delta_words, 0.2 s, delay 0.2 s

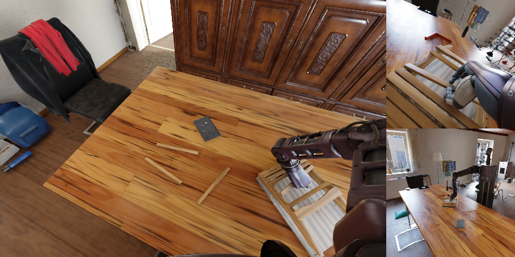R 417 670 242, 25 96 14, 55 -2 -84, 3, tips 15 28 90, 15 49 91, 6 38 53, -8 36 47, -18 35 43. Base. Head -4 53. Camera 735, 0 80 60, 100 0 0

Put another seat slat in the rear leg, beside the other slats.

R open 3t500498500i500502500m500500500r500500501l500500500 B500500500
